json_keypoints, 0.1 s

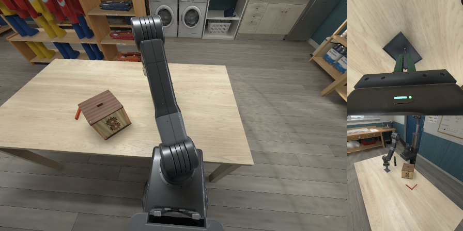R 613 144 47, 0 0 -100, -90 43 0, 9. Base. Camera -94 6 743, 59 4 -81, 7 -100 0
{"arm": {"points": [612.5, 144.5, 166.7, 625.8, 137.7, 46.7, 599.7, 150.3, 46.6]}, "base": [0.0, 0.0, 0.000]}

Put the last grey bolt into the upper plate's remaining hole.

{"arm": {"points": [611.4, 143.0, 163.9, 625.2, 135.9, 43.9, 598.2, 149.0, 43.8]}, "base": [0.0, -0.1, 0.000]}
